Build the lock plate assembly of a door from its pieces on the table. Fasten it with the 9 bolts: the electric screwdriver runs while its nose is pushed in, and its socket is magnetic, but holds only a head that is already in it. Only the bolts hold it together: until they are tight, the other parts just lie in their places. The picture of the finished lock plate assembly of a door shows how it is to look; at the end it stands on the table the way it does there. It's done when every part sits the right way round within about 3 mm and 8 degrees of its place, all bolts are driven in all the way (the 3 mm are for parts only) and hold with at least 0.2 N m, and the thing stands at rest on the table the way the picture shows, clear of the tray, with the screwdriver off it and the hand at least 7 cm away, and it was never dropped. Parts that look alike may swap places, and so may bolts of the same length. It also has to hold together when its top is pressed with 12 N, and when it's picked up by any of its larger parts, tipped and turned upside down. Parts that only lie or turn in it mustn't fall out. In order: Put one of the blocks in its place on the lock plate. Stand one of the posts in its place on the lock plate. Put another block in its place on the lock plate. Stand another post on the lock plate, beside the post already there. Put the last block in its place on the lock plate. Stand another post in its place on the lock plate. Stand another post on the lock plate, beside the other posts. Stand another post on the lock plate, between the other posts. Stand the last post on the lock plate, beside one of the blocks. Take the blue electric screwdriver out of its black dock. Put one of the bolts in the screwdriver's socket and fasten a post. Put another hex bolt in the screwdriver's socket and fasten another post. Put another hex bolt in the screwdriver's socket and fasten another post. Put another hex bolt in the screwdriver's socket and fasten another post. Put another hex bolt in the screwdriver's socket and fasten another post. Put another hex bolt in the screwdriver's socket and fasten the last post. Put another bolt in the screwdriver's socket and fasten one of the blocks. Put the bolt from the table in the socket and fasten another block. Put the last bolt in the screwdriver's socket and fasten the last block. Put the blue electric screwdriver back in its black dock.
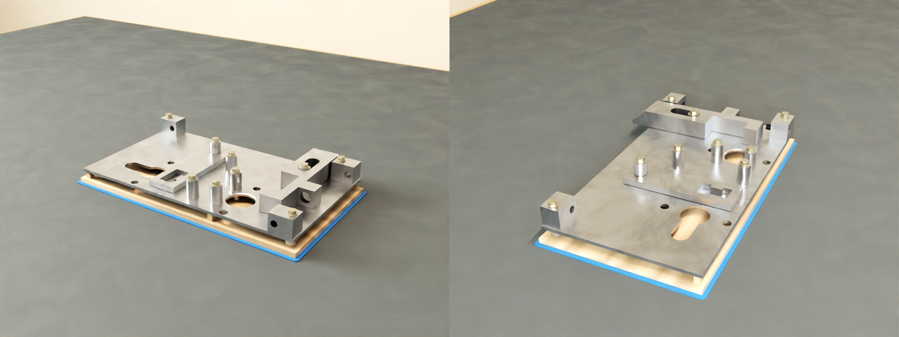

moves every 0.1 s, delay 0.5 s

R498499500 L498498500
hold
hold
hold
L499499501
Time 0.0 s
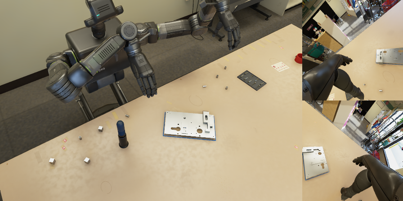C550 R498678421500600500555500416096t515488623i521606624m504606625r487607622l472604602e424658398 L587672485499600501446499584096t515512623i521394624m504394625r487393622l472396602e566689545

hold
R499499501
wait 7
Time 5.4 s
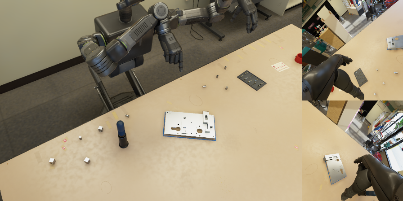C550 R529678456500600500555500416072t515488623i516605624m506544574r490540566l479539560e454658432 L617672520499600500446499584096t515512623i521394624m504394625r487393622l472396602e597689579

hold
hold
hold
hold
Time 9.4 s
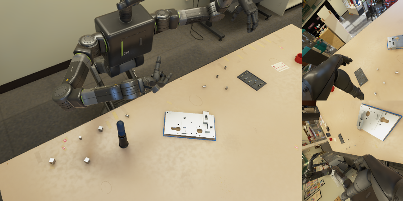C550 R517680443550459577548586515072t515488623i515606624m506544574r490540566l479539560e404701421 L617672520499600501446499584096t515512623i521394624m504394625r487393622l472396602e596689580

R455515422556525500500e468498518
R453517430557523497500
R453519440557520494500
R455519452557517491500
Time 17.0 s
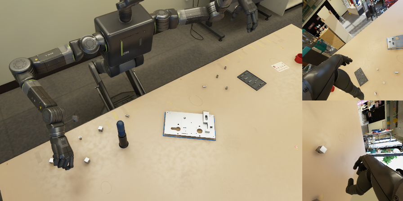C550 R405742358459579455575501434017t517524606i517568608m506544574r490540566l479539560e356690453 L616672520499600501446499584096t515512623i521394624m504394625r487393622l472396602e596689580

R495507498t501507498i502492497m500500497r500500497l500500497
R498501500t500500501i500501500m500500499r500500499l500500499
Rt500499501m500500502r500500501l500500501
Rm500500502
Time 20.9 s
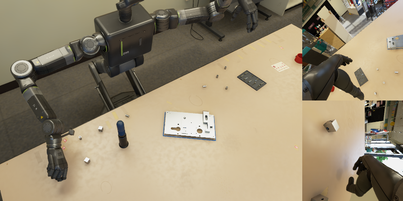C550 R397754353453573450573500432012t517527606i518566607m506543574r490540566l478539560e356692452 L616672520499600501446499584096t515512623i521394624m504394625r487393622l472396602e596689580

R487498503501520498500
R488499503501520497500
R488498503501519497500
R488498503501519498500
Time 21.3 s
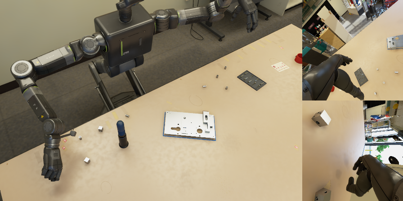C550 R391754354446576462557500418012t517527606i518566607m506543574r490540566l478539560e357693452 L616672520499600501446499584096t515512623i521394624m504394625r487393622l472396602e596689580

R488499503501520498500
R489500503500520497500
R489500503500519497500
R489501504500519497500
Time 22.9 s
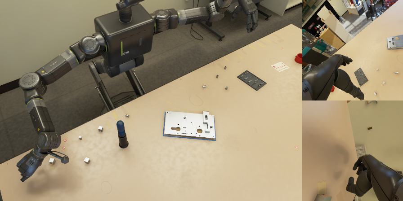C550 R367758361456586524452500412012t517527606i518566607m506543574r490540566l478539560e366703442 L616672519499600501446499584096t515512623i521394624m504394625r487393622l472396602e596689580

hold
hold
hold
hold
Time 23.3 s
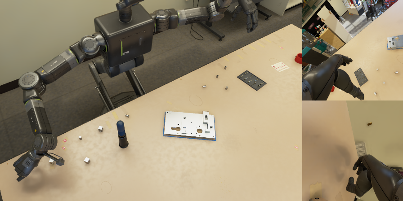C550 R363760362456586526449500414012t517527606i518566607m506543574r490540566l478539560e365703443 L616672519499600501446499584096t515512623i521394624m504394625r487393622l472396602e596689580

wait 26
R501498501t499497500i499503500
R506494504500498501500
R513488508501497502500
R521484513502494504500t500499500i500501500
R527482515503492506500
R531484517504489508500
R531488518504487510500
R527495517504485511500
R523502514504485511500
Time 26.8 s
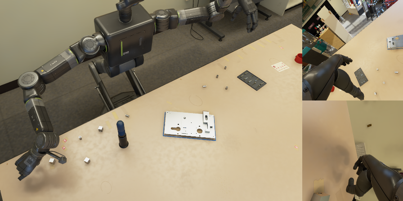C550 R367757364454585525452500412017t516524606i517569608m506543574r490540566l478539560e364701444 L616672519499600501446499584096t515512623i521394624m504394625r487393622l472396602e596689580

R517510510503488510500e504503497
R511517506502491507500
R505519503501495504500
R502519502501498502500
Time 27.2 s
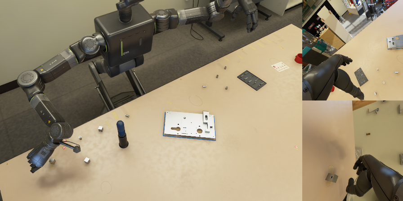C550 R379751371439577520468499405017t517524606i517570608m506543574r490540566l478539560e364701444 L616672519499600501446499584096t515512623i521394624m504394625r487393622l472396602e596689580

R500510501
hold
R499499501
hold
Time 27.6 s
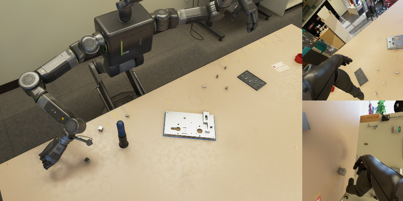C550 R385755375428568511484500401017t517524606i517570608m506543574r490540566l478539560e365703443 L616672520499600500446499584096t515512623i521394624m504394625r487393622l472396602e596689580

hold
hold
hold
hold
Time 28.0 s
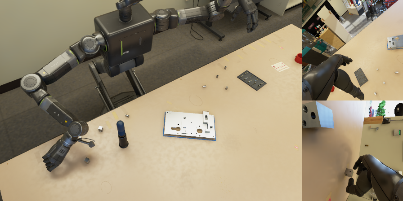C550 R385760375427567511485500401017t517524606i517570608m506543574r490540566l478539560e366704443 L616672519499600501446499584096t515512623i521394624m504394625r487393622l472396602e596689580

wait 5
R500500500
R499502500
R499505500
R499507500
R500507500
R500504500
hold
hold
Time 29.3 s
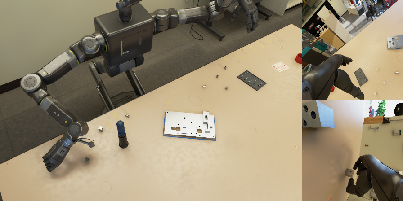C550 R385761375427567511485500401017t517524606i517570608m506543574r490540566l478539560e366704443 L616672520499600501446499584096t515512623i521394624m504394625r487393622l472396602e596689580

Rt500503500i500497500
Rt501505500i501495500
hold
Ri501495500
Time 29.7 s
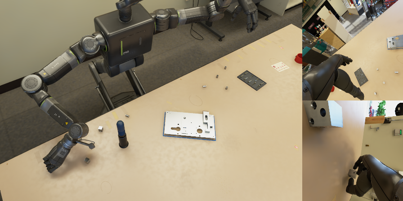C550 R385763374427567511485500401017t517524606i517570608m506543574r490540566l478539560e366705442 L616672520499600501446499584096t515512623i521394624m504394625r487393622l472396602e596689580

Ri500495500
Rt500501500i500495500
Rt499497500i500495500
Rt500497500i501495500
Rt500501499i500499499
Rt501506499i501497498m500500499r500500498l501500498
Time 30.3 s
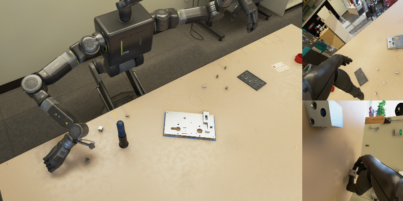C550 R385763374427567511485500401009t518529606i518564608m506543574r490540566l478539560e366705442 L616672519499600501446499584096t515512623i521394624m504394625r487393622l472396602e596689580

Rt501509497i501495496m500500497r500500497
Rt501508497l501500497
Rt500508497i501492496m500500497r500500497l501500497
Rm500500497r500500497
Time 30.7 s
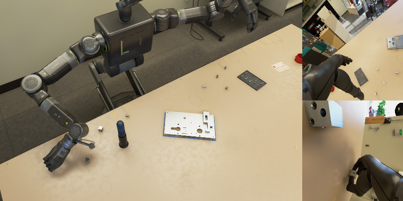C550 R385763374427567511485500401009t517527606i518559608m506543574r490540566l478539560e366705442 L616672519499600501446499584096t515512623i521394624m504394625r487393622l472396602e596689580

Rt500506497m500500497r500500497l501500498
Rm500500497r500500497l500500498
Rm500500497l500500498
Rm500500497r500501497l500500498
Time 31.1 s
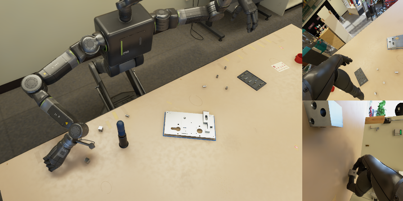C550 R385763375427567511485500401005t518531606i518560608m506543571r490540563l479539557e366705442 L616672520499600501446499584096t515512623i521394624m504394625r487393622l472396602e596689580

Rm500500497l500501498
hold
Rm500501498r500501499l500501499
R500495500l500501499
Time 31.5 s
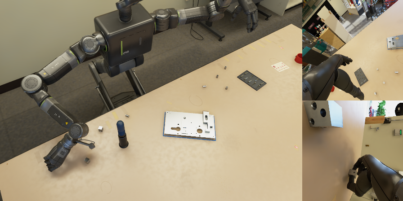C550 R385763375427567511485500401005t518532606i518560608m506543568r490540560l479539555e366705442 L616672520499600501446499584096t515512623i521394624m504394625r487393622l472396602e596689580

R500489501m500501499r500501499
R500482501r499501499l500501499
R499477500r499501499
R499475500r499502499
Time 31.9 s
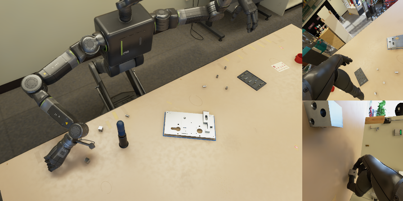C550 R385763375427567511485500401005t518532606i518560608m506543564r490541557l479540552e366705442 L616672520499600501446499584096t515512623i521394624m504394625r487393622l472396602e596689580

R499478500
R500485500
hold
hold
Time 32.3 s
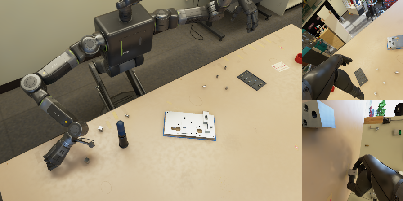C550 R385758375427567511485500401006t518532607i518560608m506545563r490542556l478541551e365703443 L616672519499600501446499584096t515512623i521394624m504394625r487393622l472396602e596689580

Rt499506497
hold
hold
B499504500
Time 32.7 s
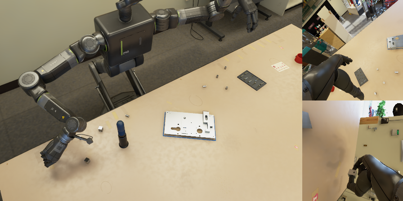C550 R385750374427567511485500401006t518532607i518560608m506545563r489543556l478542551e365702443 L616672520499600501446499584096t515512623i521394624m504394625r487393622l472396602e596689580

B497515500
B494528500
B491541500
R503494504 B489551500
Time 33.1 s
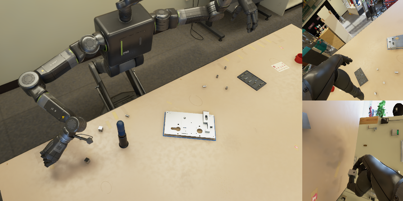C550 R385751374427567511485500401006t517532607i518560608m506545563r489543556l478542551e365702443 L616672519499600501446499584096t515512623i521394624m504394625r487393622l472396602e596689580

B487558499
B486562499
B487562500
B488559500
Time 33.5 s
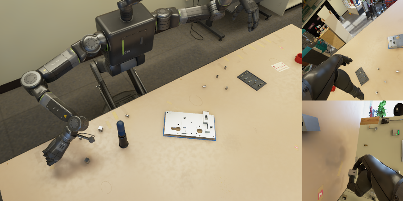C550 R390751379427567512485500401006t517532607i518560608m506545563r489543556l478542551e372702451 L621671524500600501446499584096t515512623i521394624m504394625r487393622l472396602e604689589

B488553500
B490545499
B492535500
B495522500
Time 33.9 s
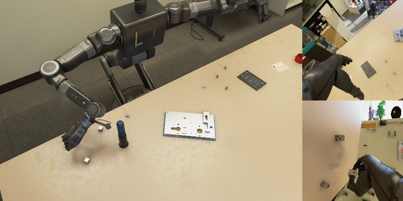C550 R408750399427567511484500401006t517532607i518560608m506545563r489543556l478542551e390702470 L640672543499600501446499584096t515512623i521394624m504394625r487393622l472396602e622689606

hold
hold
hold
hold
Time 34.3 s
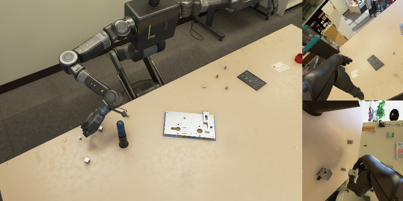C550 R424750414427567511484500401006t517532607i518560608m506545563r489543556l478542551e404702484 L656672559499600500446499584096t515512623i521394624m504394625r487393622l472396602e636689621

hold
hold
hold
hold
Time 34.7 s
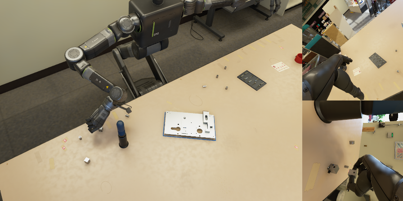C550 R426751416427567512484500401006t517532607i518560608m506545563r489543556l478542551e406702486 L657672561500600501446499584096t515512623i521394624m504394625r487393622l472396602e638689622

hold
hold
hold
hold
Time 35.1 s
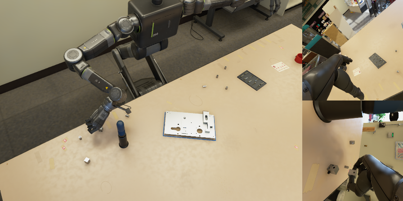C550 R426750417427567511484500401006t517532607i518560608m506545563r489543556l478542551e406702486 L658672561499600501446499584096t515512623i521394624m504394625r487393622l472396602e638689622

R505498502500500499500
R512498504499500497500
R520496506499500495500
R526495509499500494500
R534493511499500492500
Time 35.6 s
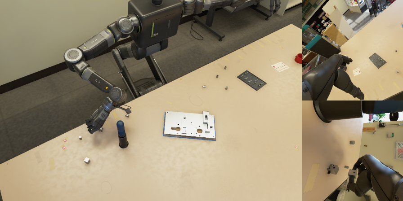C550 R426750417427567511484500401006t517532607i518560608m506545563r489543556l478542551e406702486 L658672561499600501446499584096t515512623i521394624m504394625r487393622l472396602e638689622

R541492513499500490500
R546493515498499488500
R547493515498499487500
R546493515498500485500
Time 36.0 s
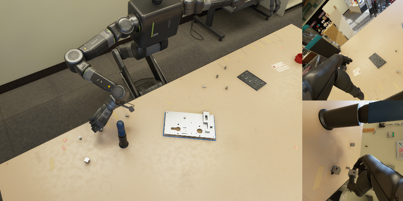C550 R432750418430571511485500401006t517532607i518560608m506545563r489543556l478542551e407702485 L658672561499600501446499584096t515512623i521394624m504394625r487393622l472396602e638689622

R547492515498500484500
R548493515498500483500e515507491
R547495515498499482500t499506497
R545497515497499481500
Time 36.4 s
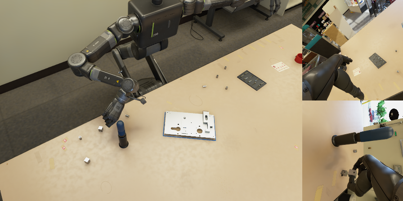C550 R453747424444582508486499401006t517532607i518560608m506545563r489543556l478542551e413707481 L658672561499600501446499584096t515512623i521394624m504394625r487393622l472396602e638689622

R541498514497500481500
R540498512498500481500
R538498511498499481500
R536499510497499481500
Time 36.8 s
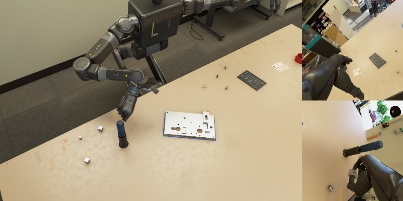C550 R474745430466594504486499401006t517532607i518560608m506545563r489543556l478542551e419710477 L658672561499600501446499584096t515512623i521394624m504394625r487393622l472396602e638689623

R534500511497499481500e503508500
R532502511498499481500
R529502511498499481500i502490495
R527502510498500481500
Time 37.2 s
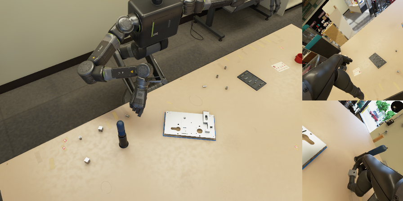C550 R493745435492600500487499401006t516532607i518560608m506545563r489543556l478542551e424715475 L658672561499600501446499584096t515512623i521394624m504394625r487393622l472396602e638689623

R526502509497500481500
R525504508497499481500i502491495
R523505507498499480500
R521508506498499480500
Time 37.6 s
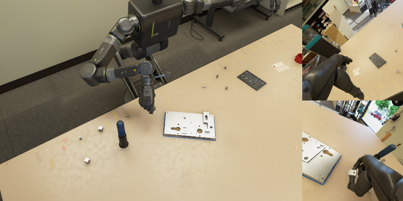C550 R506745439516599497488499401006t516532607i518560608m506545563r489543556l478542551e425718475 L658672561499600501446499584096t515512623i521394624m504394625r487393622l472396602e638689622

R519510506498499481500
R514514506498500484500i501490495e493512512
R509518504498500488500t501505497
R504519502499500493500i501491495
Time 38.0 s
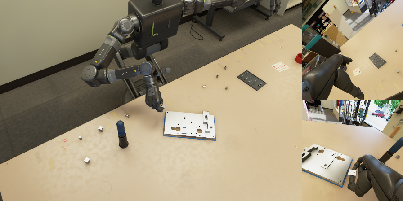C550 R520747443546589494488499401005t516532607i519560609m506545563r489543556l478542551e424724479 L658672561499600501446499584096t515512623i521394624m504394625r487393622l472396602e638689622

R500517501
R499510501500500499500
hold
hold
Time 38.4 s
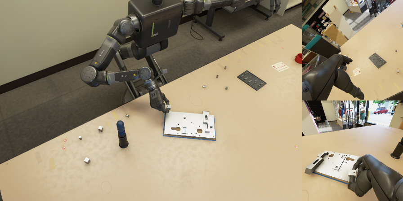C550 R527752445565576492489499401005t516532607i518560609m506545563r489543556l478542551e421730484 L658672561499600501446499584096t515512623i521394624m504394625r487393622l472396602e638689622

hold
R499499500
hold
hold
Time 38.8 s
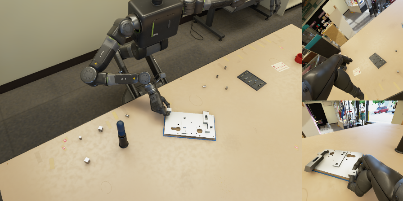C550 R528757445567574492489499401005t517532607i518560609m506545563r489543556l478542551e421732486 L658672561499600501446499584096t515512623i521394624m504394625r487393622l472396602e638689622

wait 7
R499500500500501499500
R499502500499502499500
R499503500499503499500
R499502501500503499500
R499502500
R499502500
R499502500
R499502500
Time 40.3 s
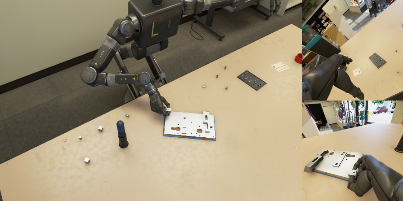C550 R528758445567574491488499401005t517532607i518560609m506545563r489543556l478542551e421733487 L658672561499600501446499584096t515512623i521394624m504394625r487393622l472396602e638689622

hold
hold
hold
hold
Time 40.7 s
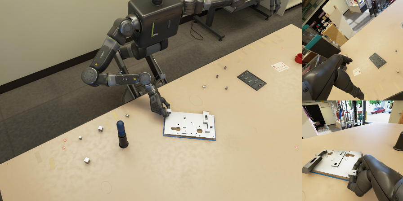C550 R528759445567573489485499401005t517532607i518560609m506545563r489543556l478542551e421734487 L658672561499600501446499584096t515512623i521394624m504394625r487393622l472396602e638689622

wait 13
Rt500504498i501493497
Rt500501499i500498499
Rt500499500i500501500
Rt500498500
Rt500497500i500502500
Ri500503500
Rt500494501i499507499m500500502r500499501l500499501
Rt500495500m500499506r500499502
Rt500497499r500498506l501498505
Rt500500499m500500506r500499504l501499504
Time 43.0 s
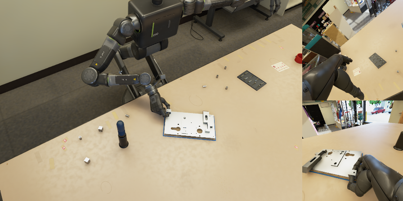C550 R527760445567573489485499401008t517530607i518562609m506545563r489543556l478542551e421734488 L658672561499600501446499584096t515512623i521394624m504394625r487393622l472396602e638689622

Rm500500506r500499506
Rr500499505l500500502
hold
Rm500500501l500500502
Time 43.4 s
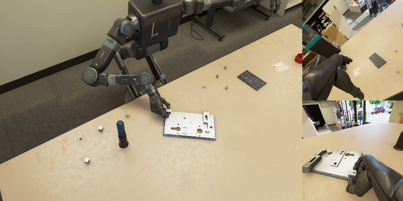C550 R528760445567573489485499401016t517524607i517568608m506544567r490542557l478541552e421734488 L658672561499600501446499584096t515512623i521394624m504394625r487393622l472396602e638689622

Rr500500501
Rl501500502
hold
hold
